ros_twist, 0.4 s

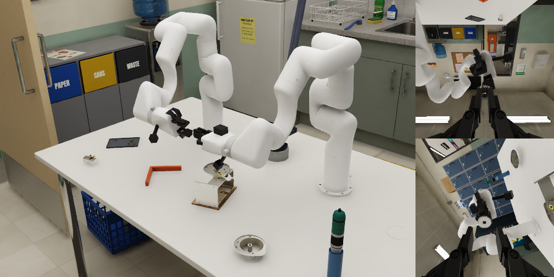R 450 -60 269, 0 100 0, -40 0 -92, 39. L 450 25 271, 0 -100 0, 100 0 0, 11. Camera 1446 1161 953, -61 -67 -42, -73 69 -5

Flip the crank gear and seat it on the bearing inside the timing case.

right_twist: {linear: {x: 0.000, y: 0.048, z: -0.001}, angular: {x: -0.02, y: 0.00, z: 0.00}}
right_gripper: {position: 0.039}
left_twist: {linear: {x: 0.000, y: 0.000, z: 0.000}, angular: {x: 0.00, y: 0.00, z: 0.00}}
left_gripper: {position: 0.006}
